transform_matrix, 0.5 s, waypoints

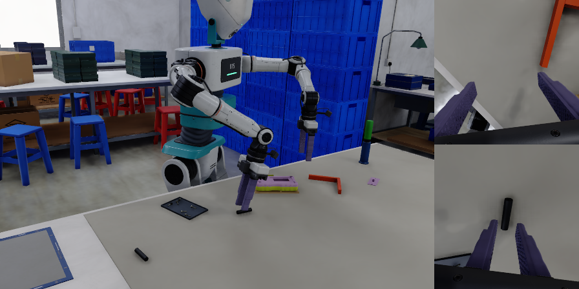R 375 -380 797, -16 -19 -97, 79 -62 -1, 30. L 469 129 848, 0 0 -100, 50 -87 0, 102. Base. Camera 813 -1496 1401, -42 86 -31, 90 44 3
right matrix: 0.595 0.788 -0.158 0.375 0.764 -0.616 -0.192 -0.380 -0.249 -0.006 -0.969 0.797; gripper: 0.030
left matrix: 0.869 0.496 0.000 0.469 0.496 -0.869 0.001 0.129 0.001 0.000 -1.000 0.848; gripper: 0.102
base: 0.000 0.000 0.000

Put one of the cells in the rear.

right matrix: 0.604 0.797 -0.002 0.365 0.797 -0.604 0.001 -0.390 -0.001 -0.002 -1.000 0.784
left matrix: 0.869 0.496 0.001 0.469 0.496 -0.869 0.002 0.129 0.001 -0.001 -1.000 0.848
